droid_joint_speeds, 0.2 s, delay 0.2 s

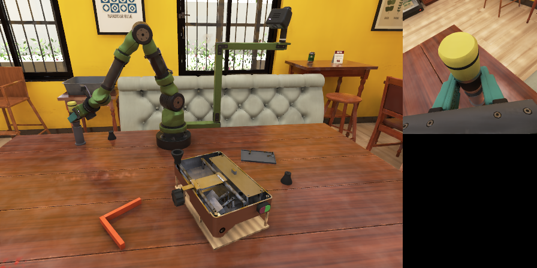R joints 53 18 -29 133 -127 34 -35, -36 -449 135, -41 -72 -55, -87 50 -1, 37. Camera 1075 -6 535, -90 12 -42, 13 99 1

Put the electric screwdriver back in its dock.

[0.00, 0.00, 0.00, 0.00, 0.00, 0.00, 0.00, 0.30]
